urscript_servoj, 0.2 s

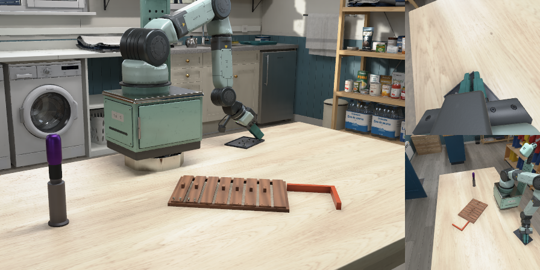R joints -105 64 -8 120 17 -45 12, -7 481 788, 17 68 -71, 97 -24 0, 10. Camera 1345 -839 1243, -77 59 -24, 61 79 1
servoj([-1.8276, 1.1098, -0.1459, 2.0957, 0.2913, -0.7916, 0.2037])
rq_move(228)

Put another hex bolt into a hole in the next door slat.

servoj([-1.8278, 1.1253, -0.1425, 2.0861, 0.2980, -0.7976, 0.2038])
